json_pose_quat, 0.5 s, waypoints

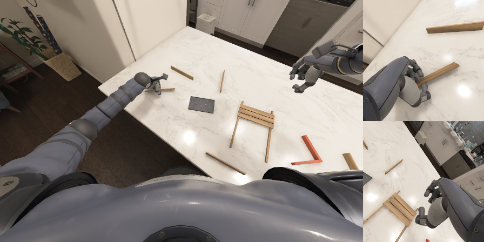R 419 -400 275, 0 0 -100, 98 -20 1, 17, tips 17 25 107, 17 69 108, 7 44 74, -10 40 66, -22 39 59. L 644 121 6, 2 -21 -98, -100 -9 0, 8, tips 18 -30 106, 18 -64 107, 6 -43 72, -10 -40 64, -21 -39 58. Base. Camera 114 -2 594, 47 -1 -89, -2 -100 0
{"right": {"position": [0.419, -0.400, 0.275], "rotation": [0.003, 0.775, 0.632, 0.001], "gripper": 0.017, "thumb": [0.017, 0.025, 0.107], "index": [0.017, 0.069, 0.108], "middle": [0.007, 0.044, 0.074], "ring": [-0.010, 0.040, 0.066], "little": [-0.022, 0.039, 0.059]}, "left": {"position": [0.644, 0.121, 0.006], "rotation": [0.072, 0.736, -0.669, 0.076], "gripper": 0.008, "thumb": [0.018, -0.030, 0.106], "index": [0.018, -0.064, 0.107], "middle": [0.006, -0.043, 0.072], "ring": [-0.010, -0.040, 0.064], "little": [-0.021, -0.039, 0.058]}, "base": [0.000, 0.000, 0.000]}

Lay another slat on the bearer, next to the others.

{"right": {"thumb": [0.017, 0.024, 0.107], "little": [-0.021, 0.039, 0.059]}, "left": {"position": [0.642, 0.120, -0.005], "rotation": [0.128, 0.726, -0.661, 0.138], "gripper": 0.022, "thumb": [0.016, -0.021, 0.107], "index": [0.016, -0.073, 0.108], "middle": [0.006, -0.044, 0.074], "ring": [-0.010, -0.040, 0.066], "little": [-0.021, -0.039, 0.059]}}
